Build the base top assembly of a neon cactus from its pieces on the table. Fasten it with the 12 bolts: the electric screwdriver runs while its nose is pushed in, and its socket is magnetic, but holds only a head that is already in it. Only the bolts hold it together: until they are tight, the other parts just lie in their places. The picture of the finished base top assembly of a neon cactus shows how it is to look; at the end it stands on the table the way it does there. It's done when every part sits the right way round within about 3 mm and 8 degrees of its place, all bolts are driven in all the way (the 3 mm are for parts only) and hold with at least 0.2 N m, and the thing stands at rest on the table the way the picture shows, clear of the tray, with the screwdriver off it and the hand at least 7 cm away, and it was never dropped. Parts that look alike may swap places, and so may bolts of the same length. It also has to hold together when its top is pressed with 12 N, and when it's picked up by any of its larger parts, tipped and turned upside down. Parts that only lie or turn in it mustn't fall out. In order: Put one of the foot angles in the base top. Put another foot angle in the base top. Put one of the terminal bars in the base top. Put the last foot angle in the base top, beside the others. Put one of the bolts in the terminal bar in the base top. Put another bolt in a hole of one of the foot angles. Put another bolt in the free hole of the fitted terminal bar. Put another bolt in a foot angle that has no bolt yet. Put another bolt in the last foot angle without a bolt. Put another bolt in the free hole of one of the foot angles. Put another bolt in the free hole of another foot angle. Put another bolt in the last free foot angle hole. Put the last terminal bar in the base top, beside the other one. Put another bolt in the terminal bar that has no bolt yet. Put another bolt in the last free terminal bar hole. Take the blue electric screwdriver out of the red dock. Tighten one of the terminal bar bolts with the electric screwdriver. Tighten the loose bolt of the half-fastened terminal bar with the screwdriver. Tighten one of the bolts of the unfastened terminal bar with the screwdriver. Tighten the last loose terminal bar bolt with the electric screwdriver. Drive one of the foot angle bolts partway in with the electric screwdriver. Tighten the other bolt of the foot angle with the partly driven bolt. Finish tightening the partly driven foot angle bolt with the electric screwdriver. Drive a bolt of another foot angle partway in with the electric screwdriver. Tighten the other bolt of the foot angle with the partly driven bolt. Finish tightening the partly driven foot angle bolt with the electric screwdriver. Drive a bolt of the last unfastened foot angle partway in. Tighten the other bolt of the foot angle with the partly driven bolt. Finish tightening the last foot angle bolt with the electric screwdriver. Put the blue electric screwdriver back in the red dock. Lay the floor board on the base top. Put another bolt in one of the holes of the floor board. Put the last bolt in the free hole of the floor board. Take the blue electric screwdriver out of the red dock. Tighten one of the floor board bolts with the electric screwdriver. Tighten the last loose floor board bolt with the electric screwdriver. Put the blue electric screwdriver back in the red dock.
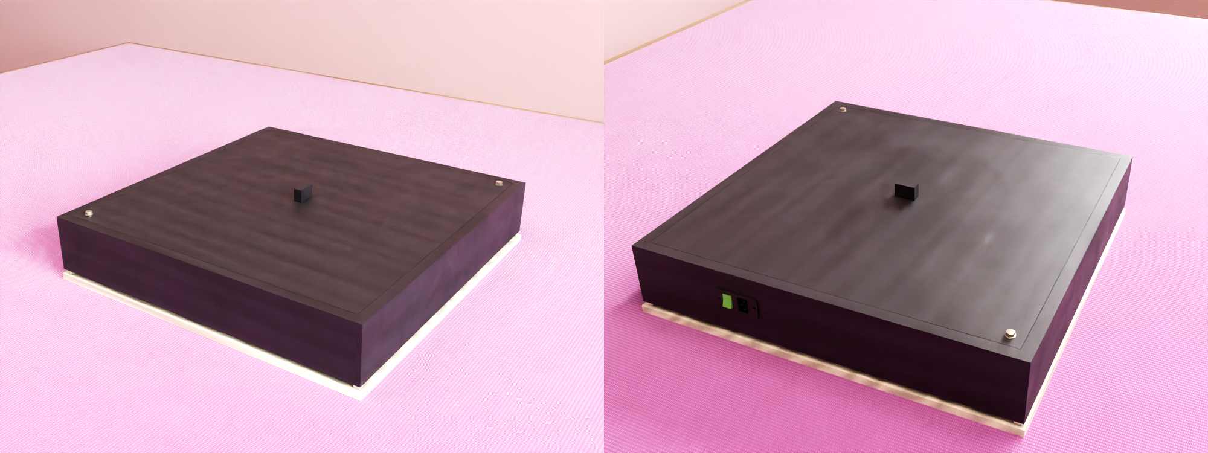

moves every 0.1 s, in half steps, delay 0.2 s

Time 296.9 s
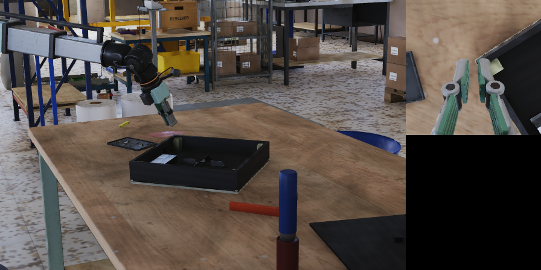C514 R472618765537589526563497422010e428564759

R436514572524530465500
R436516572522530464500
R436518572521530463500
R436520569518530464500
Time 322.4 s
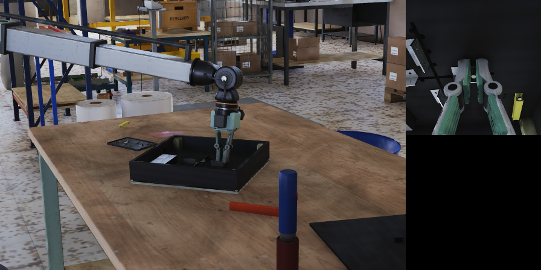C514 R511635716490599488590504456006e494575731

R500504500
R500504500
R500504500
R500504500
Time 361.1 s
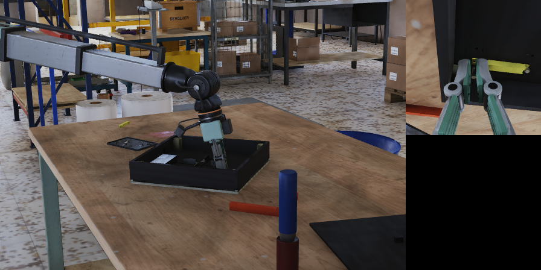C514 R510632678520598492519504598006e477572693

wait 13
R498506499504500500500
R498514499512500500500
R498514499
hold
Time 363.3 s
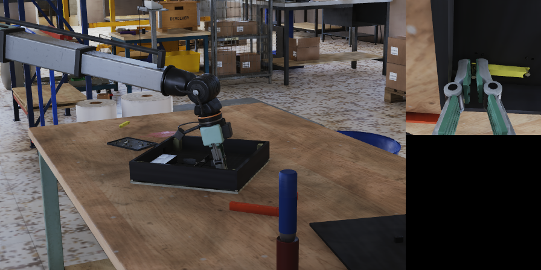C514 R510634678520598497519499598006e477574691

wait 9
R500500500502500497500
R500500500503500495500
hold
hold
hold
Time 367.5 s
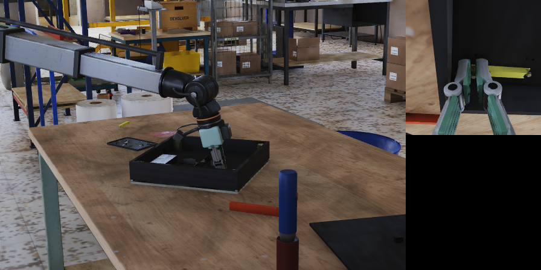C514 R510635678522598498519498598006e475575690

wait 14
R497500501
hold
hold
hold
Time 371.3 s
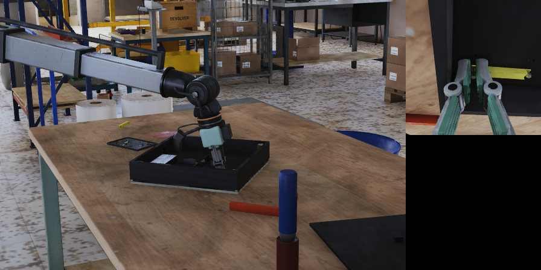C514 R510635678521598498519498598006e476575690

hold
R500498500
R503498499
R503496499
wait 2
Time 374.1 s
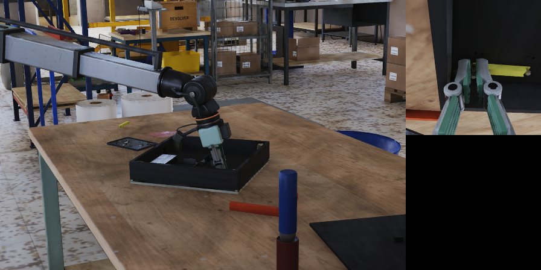C514 R510634678525597497519498598006e474575691

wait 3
R500502500
hold
R500504500
R500504500
R500504500
R500506500
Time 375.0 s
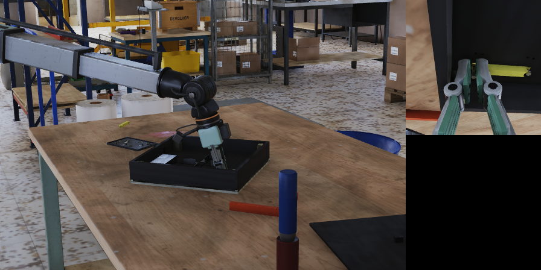C514 R510635678525597497519498598006e474575691

R500500500
hold
hold
hold
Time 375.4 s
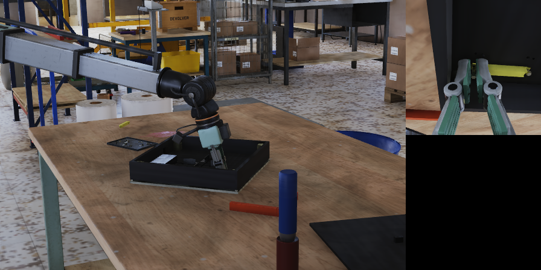C514 R510635678525597497519498598006e474576691

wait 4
R500498500501500503500
R500498500502500508500
R500496500501500510500
hold
hold
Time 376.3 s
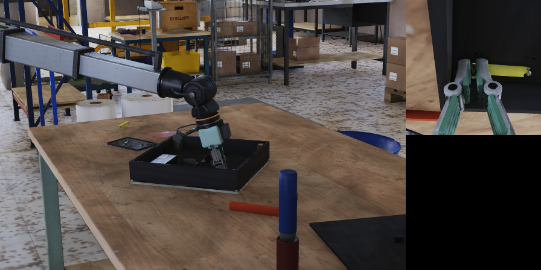C514 R510634678524597497519498598006e475575691

hold
hold
hold
hold
hold
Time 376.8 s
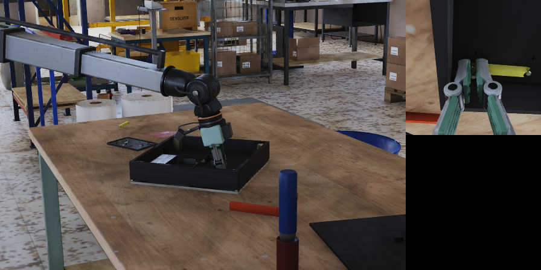C514 R510634678521598498519498598006e476574690

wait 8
R500500500498500503500
R500500500498500508500
R500500500496500511500
hold
hold
hold
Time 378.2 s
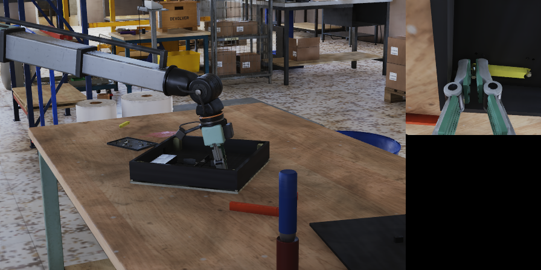C514 R510634678517598496519500598006e478574691

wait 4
R500502500
hold
R500504500
hold
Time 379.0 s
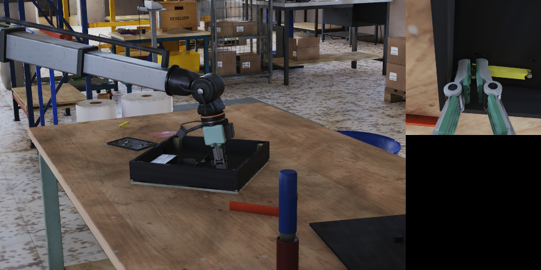C514 R510634678515599496519501598006e479574691

R500504500
hold
R500504500
R500504500
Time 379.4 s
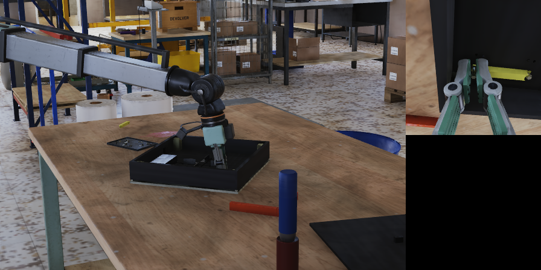C514 R510635678515599496519501598006e479574691

hold
R500500500
hold
hold
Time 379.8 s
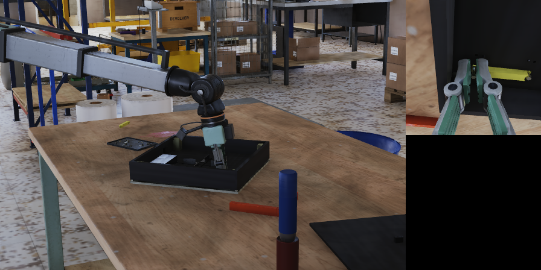C514 R510635678516599496519501598006e479575691

hold
hold
hold
hold
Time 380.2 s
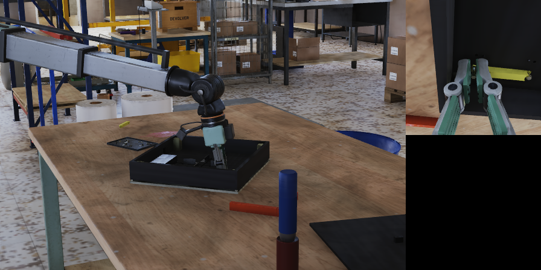C514 R510635678516599496519501598006e479575691

R500498500
R500498500502500497500
R500498500502500492500
R500498500503500490500
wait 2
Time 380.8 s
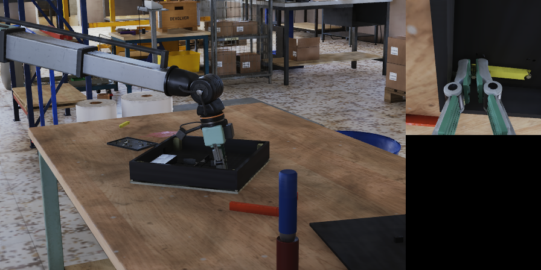C514 R510634678517598496519500598006e479574691

R500500500501500498500
hold
hold
hold
hold
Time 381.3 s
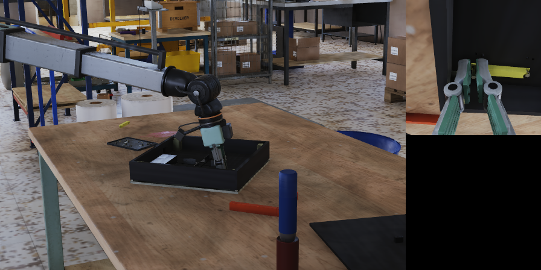C514 R510634678520598497519499598006e477575691

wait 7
R500500500503500499500
hold
hold
hold
hold
hold
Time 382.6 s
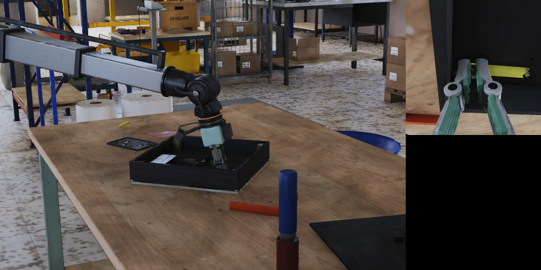C514 R510634678520598498519498598006e477575690

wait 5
R500502500
hold
R500504500
hold
R500504500
R500500500
hold
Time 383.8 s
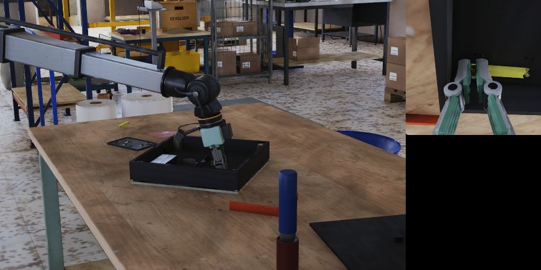C514 R510634678520598499519498598006e477575690

hold
hold
hold
hold
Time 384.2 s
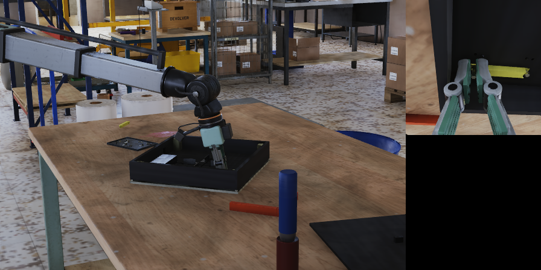C514 R510634678520598499519498598006e477575690

hold
hold
R500498500
hold
R500498500497500501500
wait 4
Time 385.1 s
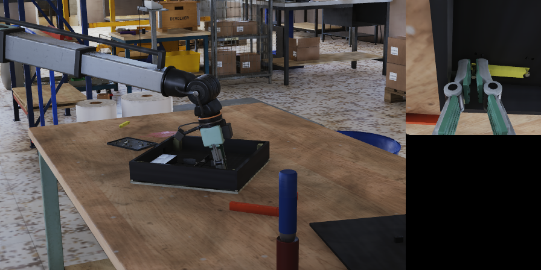C514 R510634678520598498519498598006e477575690

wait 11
R498500499498500503500
hold
hold
hold
hold
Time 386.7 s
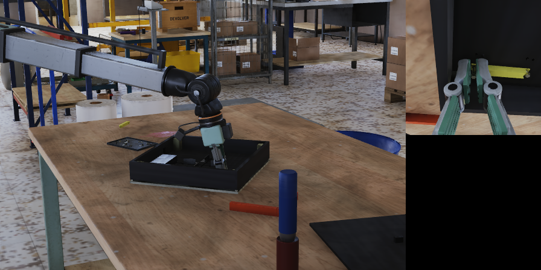C514 R510634678519598497519499598006e477574691

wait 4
R500500500501500498500
R500500500503500495500
hold
hold
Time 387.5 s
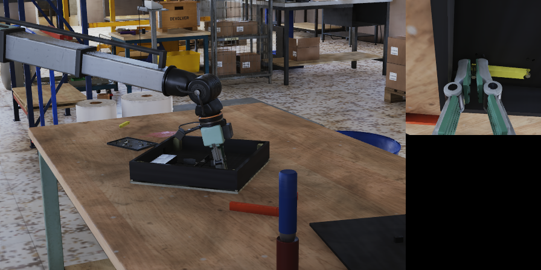C514 R510634678519598497519500598006e477574691

hold
hold
hold
hold
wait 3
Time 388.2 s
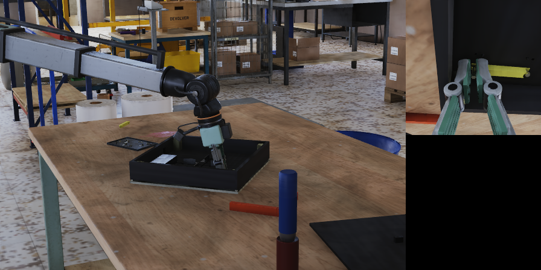C514 R510634678521598498519498598006e476575690

R500502500
hold
hold
R500502500
R500504500
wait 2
R500502500
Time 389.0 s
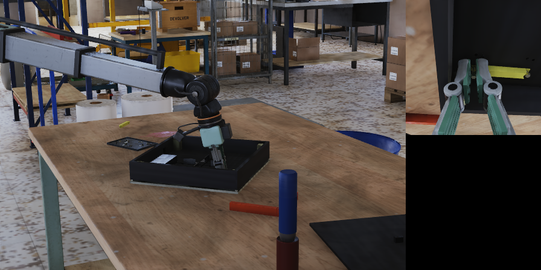C514 R510635678521598498519498598006e476575690

hold
hold
hold
R500500500
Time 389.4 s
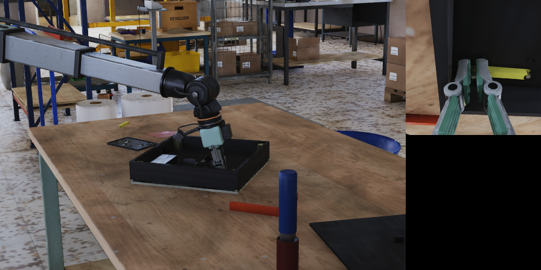C514 R510635678521598498519498598006e476575690

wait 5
R500498500
hold
R503496499
hold
hold
hold
hold
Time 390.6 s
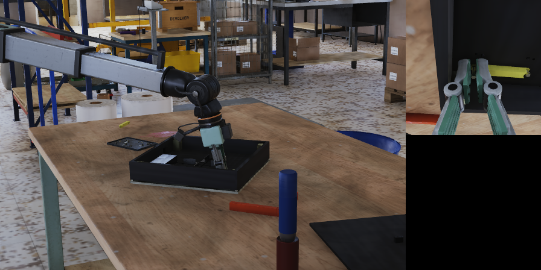C514 R510634678521598498519498598006e476575690

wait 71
R497500501
hold
hold
hold
hold
hold
hold
hold
hold
hold
R500502500
hold
R500504500
hold
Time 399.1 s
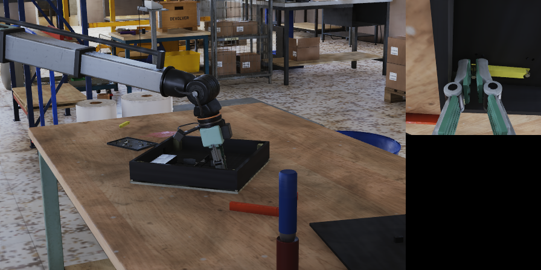C514 R510634678521598498519498598006e476575690

R500504500
hold
hold
hold
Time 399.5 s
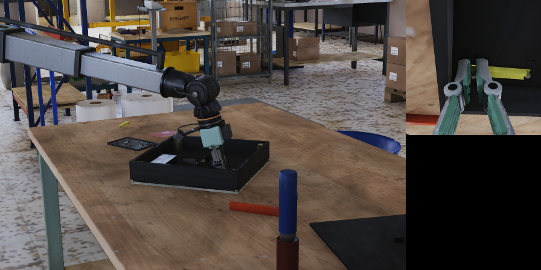C514 R510635678521598498519498598006e476575690

R500500500
hold
hold
hold
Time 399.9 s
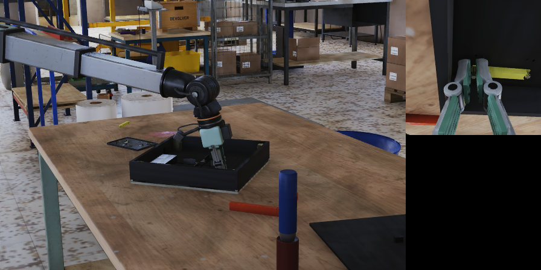C514 R510635678521598498519498598006e476575690

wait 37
R500500500500500500514
R500500500500500500504
hold
hold
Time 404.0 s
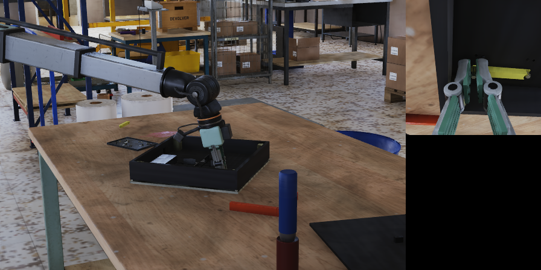C514 R510635678521598498519498598006e476575690

hold
hold
hold
hold
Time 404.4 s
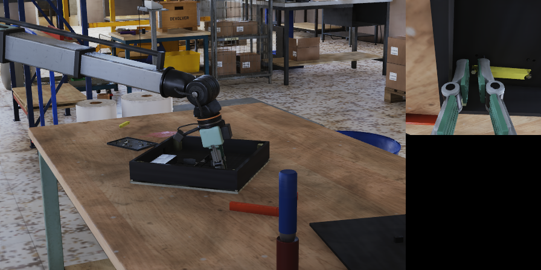C514 R510635678521598498519498598010e476575690

hold
hold
hold
hold
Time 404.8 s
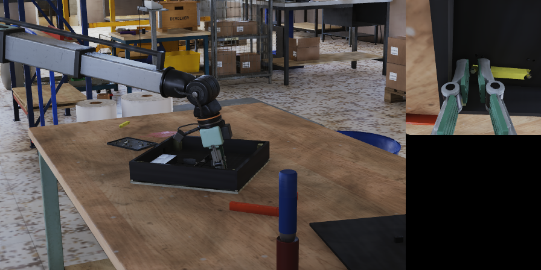C514 R510635678521598498519498598010e476575690

hold
hold
hold
hold
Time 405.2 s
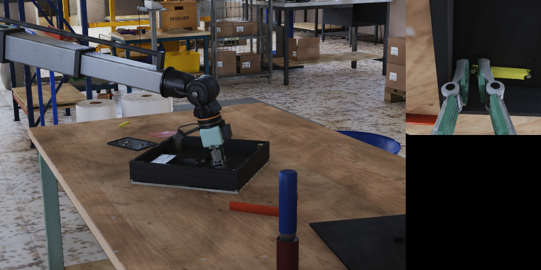C514 R510635678521598498519498598010e476575690

hold
hold
hold
hold
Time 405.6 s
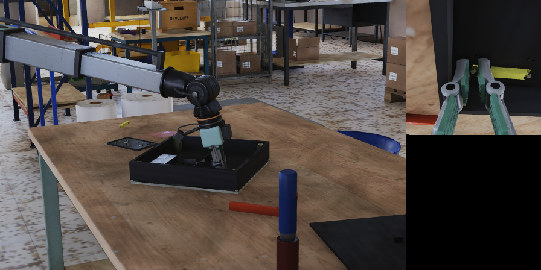C514 R510635678521598498519498598010e476575690

hold
hold
hold
hold
